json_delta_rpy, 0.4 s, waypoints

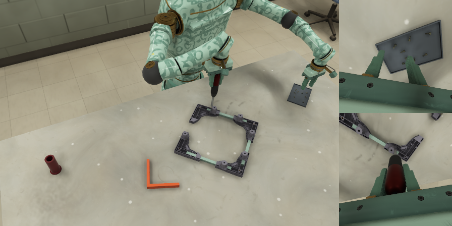R 420 -212 215, -2 0 -100, -31 -95 0, 32. L 624 288 48, -1 -2 -100, -21 -98 3, 46. Base. Camera 1024 -966 1086, -51 42 -75, 63 78 0

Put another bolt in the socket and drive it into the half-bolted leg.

{"right": {"position": {"x": -0.1, "y": 0.0, "z": 0.9}, "grip": 0.00}, "left": {"position": {"x": 3.5, "y": 5.0, "z": -1.7}, "rotation": {"roll": 1.2, "pitch": -0.4, "yaw": -7.3}}, "base": {"forward": 0.0, "left": 0.1, "turn_left": 0.0}}
